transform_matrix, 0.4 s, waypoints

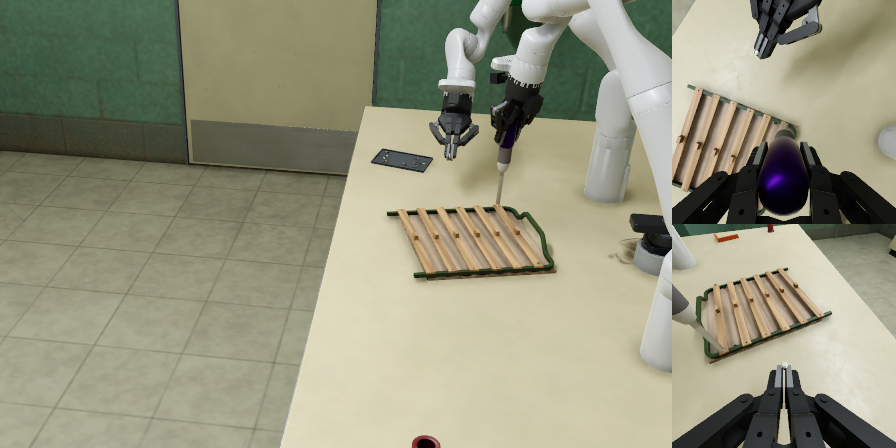R 452 -290 110, 7 77 -63, 99 -14 -6, 2. L 333 -184 207, 13 -16 -98, -80 -60 -1, 36. Camera 543 1535 884, 9 -87 -48, -99 -12 3
right matrix: 0.132 0.989 0.068 0.452 0.622 -0.136 0.771 -0.290 0.772 -0.059 -0.633 0.110; gripper: 0.002
left matrix: 0.589 -0.798 0.127 0.333 -0.782 -0.602 -0.160 -0.184 0.204 -0.005 -0.979 0.207; gripper: 0.036

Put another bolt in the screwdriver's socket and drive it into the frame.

right matrix: 0.002 1.000 0.006 0.439 0.546 -0.006 0.838 -0.270 0.838 0.001 -0.546 0.113; gripper: 0.000
left matrix: 0.589 -0.798 0.126 0.333 -0.783 -0.602 -0.157 -0.183 0.201 -0.006 -0.979 0.207; gripper: 0.000
